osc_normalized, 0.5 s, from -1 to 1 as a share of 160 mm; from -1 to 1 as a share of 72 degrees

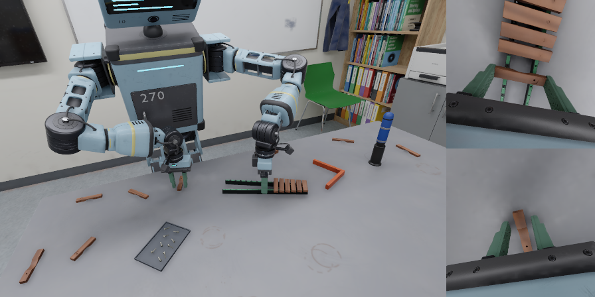R 322 -23 16, 0 0 -100, -31 -95 0, 36. L 467 276 34, 2 0 -100, 87 -49 2, 82. Base. Camera 1097 -61 585, -84 25 -49, 32 95 -7

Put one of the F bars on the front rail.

[0.000, 0.002, -0.004, 0.000, 0.000, 0.000, 0.85, 0.002, 0.001, -0.011, 0.000, 0.000, 0.000, -0.74, 0.000, 0.000, 0.000]
